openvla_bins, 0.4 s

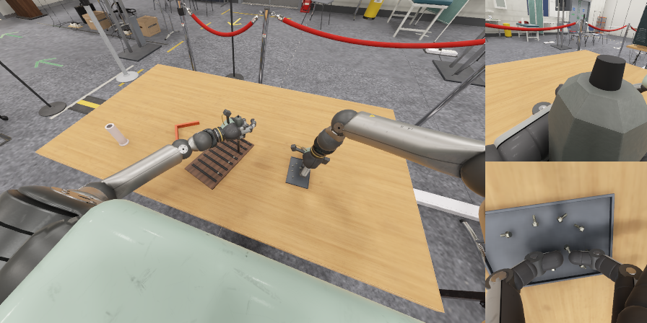R 271 33 746, -8 46 88, 37 -81 45, 5, tips 0 -12 129, 23 103 129, 0 11 130, -23 103 129. L 45 -172 695, 86 -41 30, 51 71 -49, 0, tips 0 -3 137, 23 33 50, 0 16 76, -23 33 49. Base. Head 20 55. Camera 636, 0 -57 -82

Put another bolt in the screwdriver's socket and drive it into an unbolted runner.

128 128 128 128 128 128 11 128 128 128 128 128 128 128 128 128 128 128 128 128 129 129 128 128 128 0 128 128 128 128 128 128 128 128 128 128 128 128 128 128 128 128 128
